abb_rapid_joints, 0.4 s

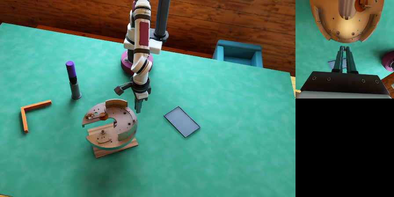R joints -12 30 94 -19 68 -127, 409 81 158, -3 -2 -100, -86 -51 3, 8. Camera 1067 175 1042, -63 -6 -77, -18 98 7
MoveAbsJ [-11.6,30.2,94.2,-19.4,67.6,-127.0], vmax, fine, tool0;
g_MoveTo 8.2;

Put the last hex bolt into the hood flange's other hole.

MoveAbsJ [0.8,32.7,90.3,-8.3,78.8,-146.6], vmax, fine, tool0;
g_MoveTo 0.1;
